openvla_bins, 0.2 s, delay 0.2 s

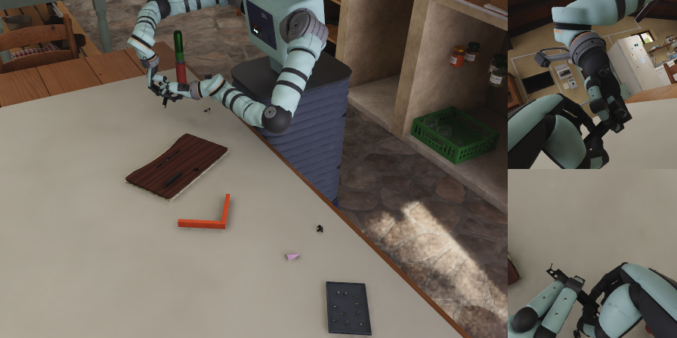R -298 -269 1853, 77 56 30, -59 47 65, 0, tips 15 29 91, 16 45 92, 6 37 57. L -311 -248 1835, -65 40 65, 76 34 55, 3, tips 15 -27 90, 16 -47 91, 6 -38 53. Base. Camera 1003, 0 -80 -59

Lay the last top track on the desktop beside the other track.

128 128 128 128 128 128 1 128 128 128 128 128 128 128 128 128 128 128 128 128 128 128 34 128 130 128 128 125 128 128 128 129 128 128 128
